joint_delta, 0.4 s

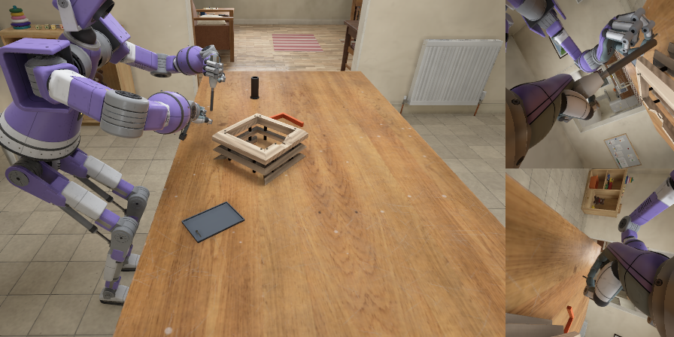R joints 119 42 -112 118 80 -7 -76, 469 55 98, 68 52 -52, -63 77 -5, 0, tips 18 39 106, 19 52 107, 7 43 70, -10 41 62. L joints 69 51 -32 108 137 -44 -147, 539 75 262, 75 -66 -5, 65 74 -14, 0, tips 35 -64 102, 20 -38 68, 5 -37 67, -10 -33 63. Torso joints 343. Base. Camera 605 -1076 638, 2 83 -56, 100 -2 1

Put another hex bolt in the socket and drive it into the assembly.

R272486701494200399663500t500501499i500499499m500500500r500500500 L411458589465479406471500t499499499i501493491m499491491r499491489
